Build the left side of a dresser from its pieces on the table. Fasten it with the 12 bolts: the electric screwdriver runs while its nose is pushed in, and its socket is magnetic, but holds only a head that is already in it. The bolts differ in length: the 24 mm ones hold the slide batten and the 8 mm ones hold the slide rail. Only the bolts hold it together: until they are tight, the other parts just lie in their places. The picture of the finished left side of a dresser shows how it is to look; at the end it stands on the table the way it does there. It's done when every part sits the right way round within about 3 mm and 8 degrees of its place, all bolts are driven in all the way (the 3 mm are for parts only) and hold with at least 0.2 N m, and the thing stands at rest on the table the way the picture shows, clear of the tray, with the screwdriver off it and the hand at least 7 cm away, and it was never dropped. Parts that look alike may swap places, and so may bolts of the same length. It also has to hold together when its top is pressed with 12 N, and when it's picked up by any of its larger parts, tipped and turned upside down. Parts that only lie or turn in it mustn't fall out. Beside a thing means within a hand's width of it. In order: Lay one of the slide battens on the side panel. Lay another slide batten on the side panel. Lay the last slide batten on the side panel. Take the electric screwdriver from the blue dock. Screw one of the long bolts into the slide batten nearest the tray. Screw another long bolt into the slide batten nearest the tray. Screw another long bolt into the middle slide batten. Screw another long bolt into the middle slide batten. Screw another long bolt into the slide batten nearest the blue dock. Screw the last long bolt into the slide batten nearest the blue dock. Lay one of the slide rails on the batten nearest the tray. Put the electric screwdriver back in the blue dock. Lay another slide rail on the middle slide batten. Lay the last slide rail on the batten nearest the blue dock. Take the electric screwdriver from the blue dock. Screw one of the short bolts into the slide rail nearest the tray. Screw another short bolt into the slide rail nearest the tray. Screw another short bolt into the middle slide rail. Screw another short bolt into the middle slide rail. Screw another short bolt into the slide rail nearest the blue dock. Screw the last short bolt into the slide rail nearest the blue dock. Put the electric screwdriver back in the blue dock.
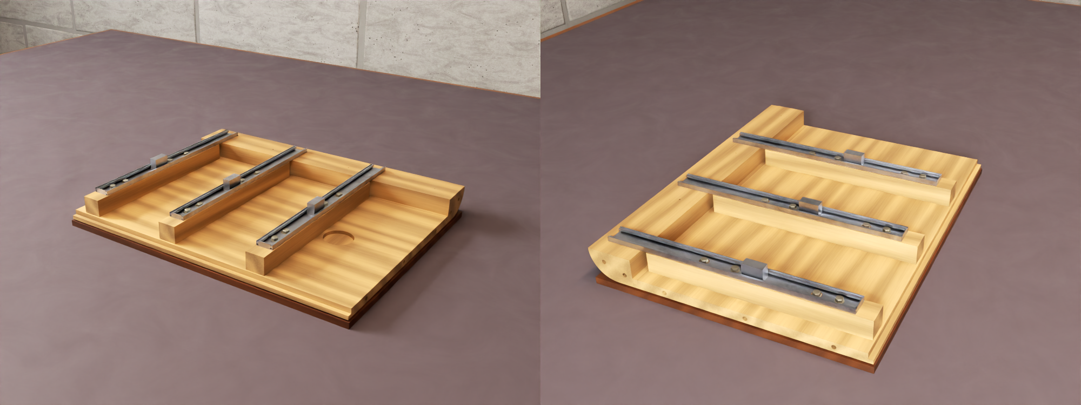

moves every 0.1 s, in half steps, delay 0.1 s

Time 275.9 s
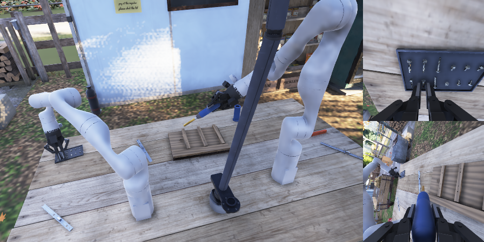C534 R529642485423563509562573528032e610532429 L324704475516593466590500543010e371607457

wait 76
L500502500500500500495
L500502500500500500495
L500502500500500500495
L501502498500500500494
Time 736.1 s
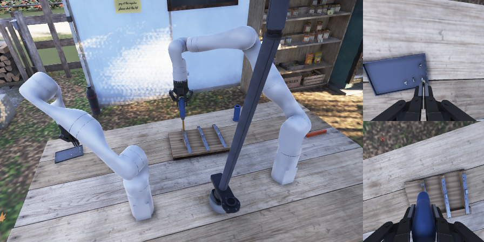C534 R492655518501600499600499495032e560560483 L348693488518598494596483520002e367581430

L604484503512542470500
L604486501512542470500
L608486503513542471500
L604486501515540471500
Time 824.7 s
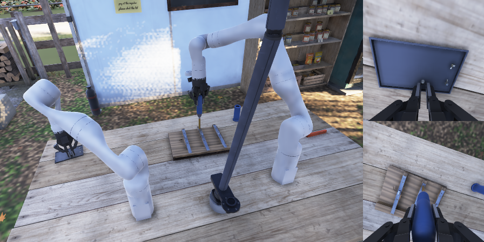C534 R517654522501600500586499552032e581551485 L336704479512597481586500552010e365590435

hold
hold
hold
hold
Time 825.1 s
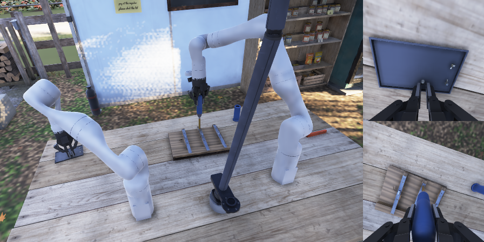C534 R517654522501600500586499552032e581551485 L336704479512597481586500552010e365590435

hold
hold
hold
R500502500 L496502499
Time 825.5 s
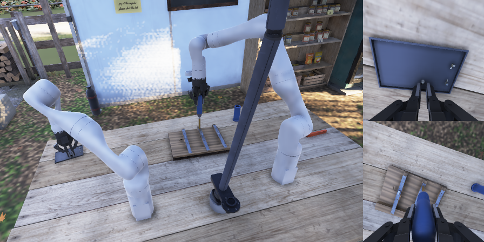C534 R517654522501600500586499552032e581551485 L336704479512597481586500552010e365590435

R500506500 L495502496
R500510500 L495502496
R500514500 L495502496
R500514500
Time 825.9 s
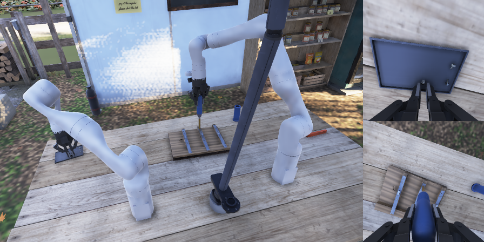C534 R517655522501600500586499552032e581551485 L335704478512597481586500552010e364590435

hold
hold
hold
R502512501
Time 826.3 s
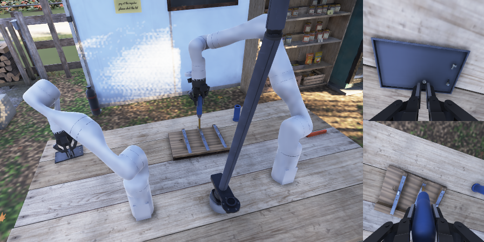C534 R517655522501600500586499552032e581551485 L335704478512598481586500552010e364590435

hold
hold
hold
hold
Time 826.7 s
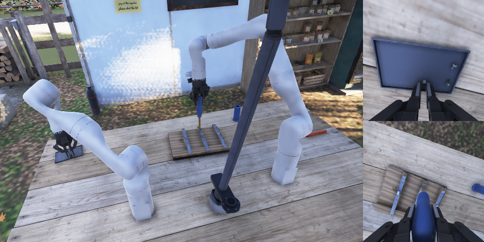C534 R517656522501600500586499552032e581551485 L335704478512598481586500552010e364590435

hold
hold
hold
hold
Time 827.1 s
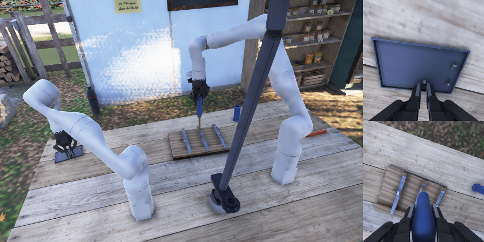C534 R517656522501600500586499552032e581551485 L335704478512598481586500552010e364590435

R501512498
hold
hold
R502510501
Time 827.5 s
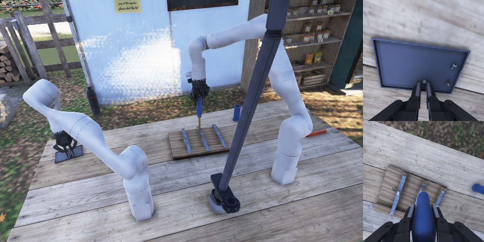C534 R517656522501600500586499552032e581551485 L335704478512598481586500552010e364590435

hold
hold
hold
R501512498
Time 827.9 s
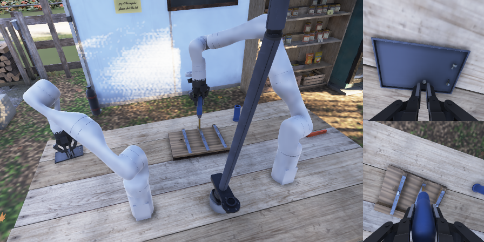C534 R517656522501600500586499552032e581551485 L335704478512598481586500552010e364590435

hold
hold
hold
R503510499
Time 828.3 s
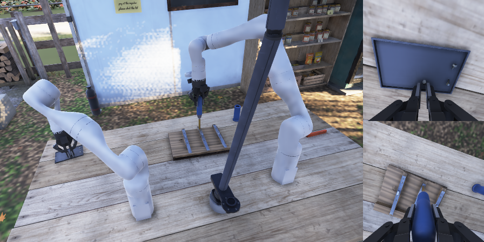C534 R517656522501600500585499552032e581551485 L335704478512598481586500552010e364590435

hold
hold
hold
hold
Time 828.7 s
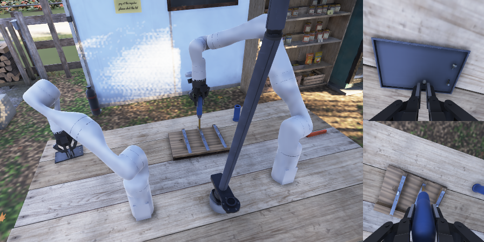C534 R517656522501600500585499552032e581551485 L335704478512598481586500552010e364590435

hold
hold
hold
hold
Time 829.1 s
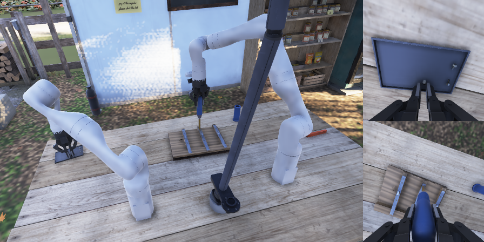C534 R517656522501600500585499552032e581551485 L335704478512598481586500552010e364590435

hold
hold
hold
hold
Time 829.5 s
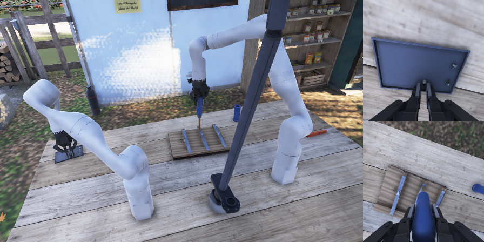C534 R517656522501600500586499552032e581551485 L335704478512598481586500552010e364590435

hold
hold
hold
hold
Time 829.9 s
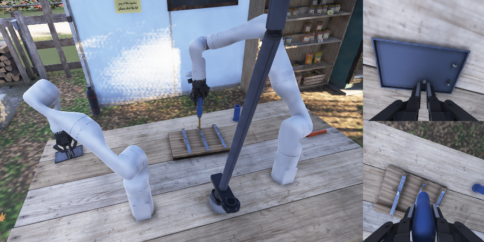C534 R517656522501600500586499552032e581551485 L335704478512598481586500552010e364590435

hold
hold
hold
hold
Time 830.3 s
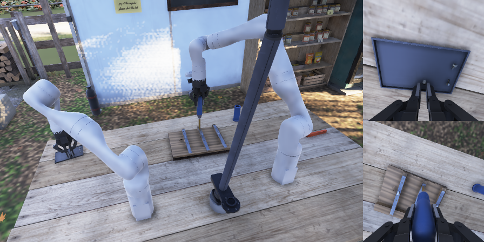C534 R517656522501600500586499552032e581551485 L335704478512598481586500552010e364590435

hold
hold
hold
hold
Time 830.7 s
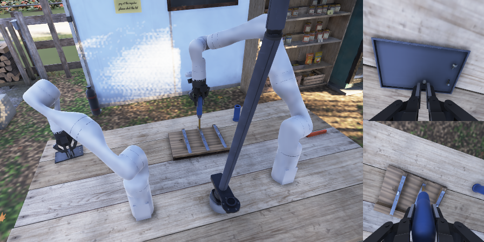C534 R517656522501600500586499552032e581551485 L335704478512598481586500552010e364590435

hold
hold
hold
hold
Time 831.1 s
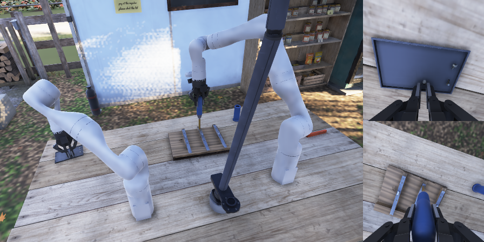C534 R517656522501600500586499552032e581551485 L335704478512598481586500552010e364590435

hold
hold
hold
hold
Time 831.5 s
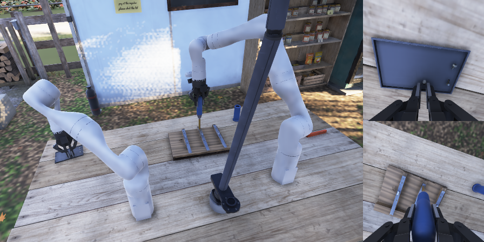C534 R517656522501600500586499552032e581551485 L335704478512598481586500552010e364590435

hold
hold
hold
hold
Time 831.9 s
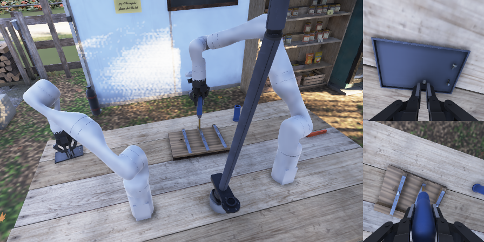C534 R517656522501600500586499552032e581551485 L335704478512598481586500552010e364590435

hold
R502502501
R502488501 L503502499
R502466501
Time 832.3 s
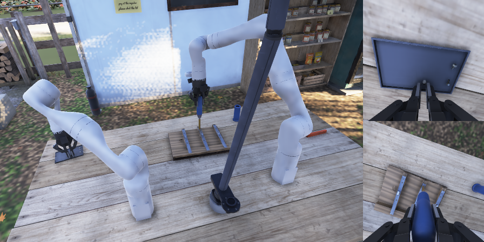C534 R517655522501600500586500552032e581551485 L335704478512598481586500552010e364590435

R502440501
R500422500 L503500499
R499444497
R500468500
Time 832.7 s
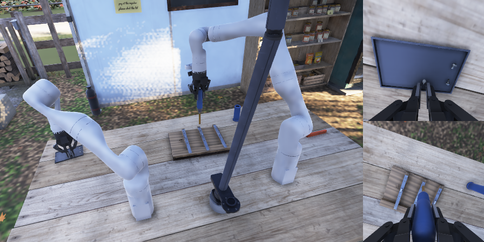C534 R517643522501600500585499552032e583549482 L335704478512597481586500552010e365590435

hold
R500494500
hold
R500498500
hold
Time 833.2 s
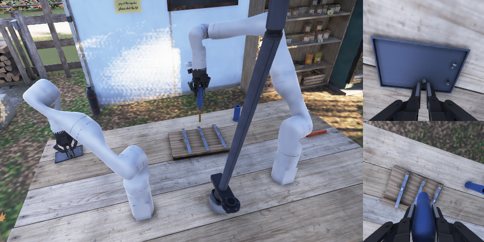C534 R517642522501600500586499552032e583549481 L335704478512597481586500552010e365590435

hold
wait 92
L500502500500500500490
R494492494
R483482486
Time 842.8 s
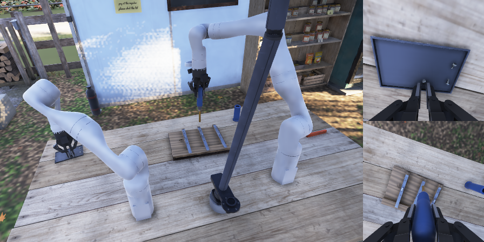C534 R517641521501600500586499552032e582549481 L335704478512597481586500552008e365590435

R465466470
R451454455
R442450446
R436450442
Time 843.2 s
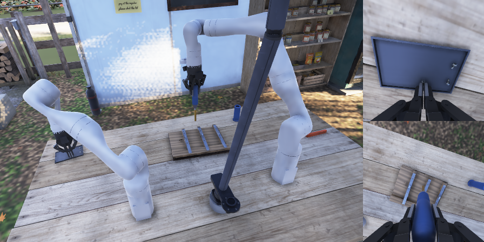C534 R507633513501600500586499552032e577548478 L335704478512597481586500552002e365590435

R434454442 L502494501
R433456439 L503486499
R436462442 L500468500
R442468446 L498458499
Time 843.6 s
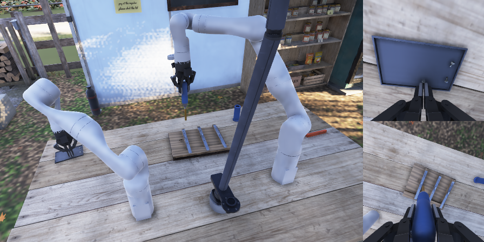C534 R493623500501600500586499552032e566551474 L336701478512597481586500552002e365588435

R454478460 L497462501e503488490
R469488473 L500476500
R485492489
L500496500
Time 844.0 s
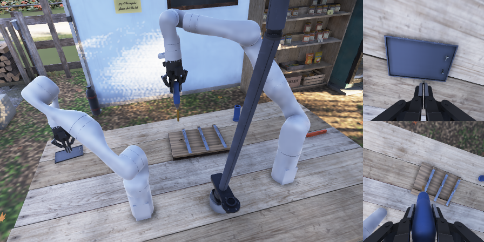C534 R486620494501600500585499552032e559553472 L335695478511598481586500552002e366586433

R500498500
hold
hold
hold
hold
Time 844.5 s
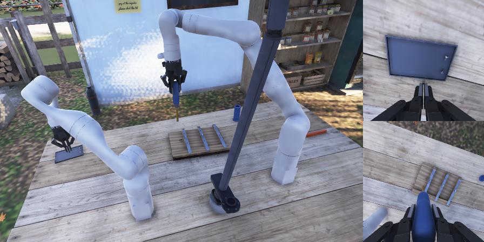C534 R486620494501600500586499552032e559553472 L336695478512597481586500552002e366586433

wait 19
L502500501501502498500
L512498502501506496500
L527496502502512492500
L553490506507522485500
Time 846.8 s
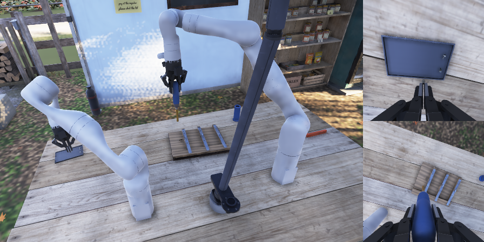C534 R486620494501600500586499552032e559553472 L338695478514597481588497548002e366585432

L575486509509532480500
L591484510512538474500
L598482510513540471500
L596482509515542471500
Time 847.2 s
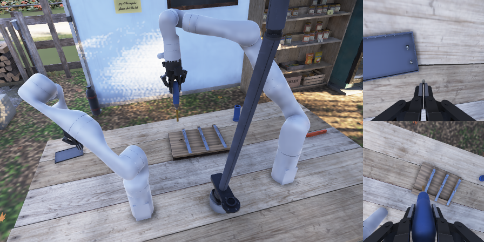C534 R486620494501600500586499552032e559553472 L356692480526595484595478521002e366582428

L601486511515542471500e489506482
L600486508515542471500
L600486508518542470500
L601488511522540471500
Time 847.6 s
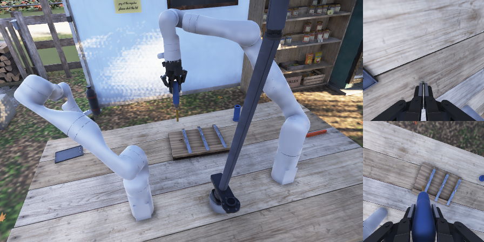C534 R486620494501600500586499552032e559553472 L378689483540590485590458487002e364583425

L602490509522540471500
L600492508524538472500e478528489
L602496509525538472500
L601496511527538473500
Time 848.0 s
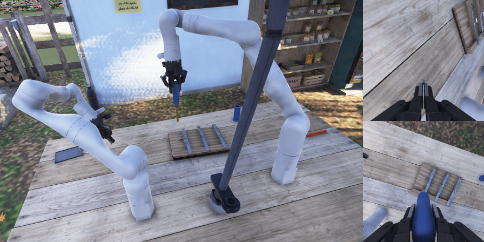C534 R486620494501600500586499552032e560553472 L400687485553584487571447454002e361588424

L601494511530536472500
L600494508530534472500
L600496508532534472500e474556502
L602496509534532473500
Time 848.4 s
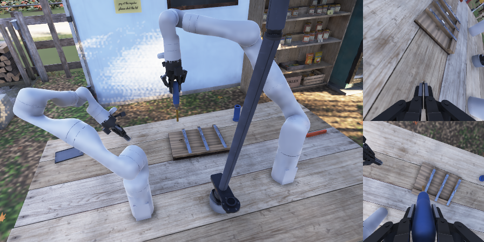C534 R486620494501600500586499552032e560553472 L422686487566574488544449426002e357597425

L603498507536530473500
L602502509536530473500
L599504510538530474500
L599508512538528474500e487588527
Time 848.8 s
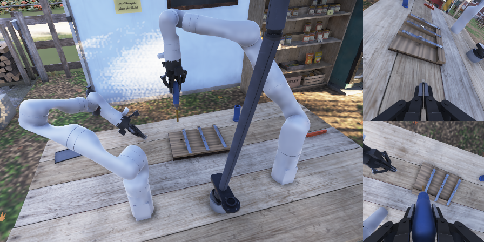C534 R486620494501600500586499552032e560553472 L444686489577563490515466407002e353611429

L599508512538526474500
L595508511537524476500
L585504510534520479500
L562504509526514485500
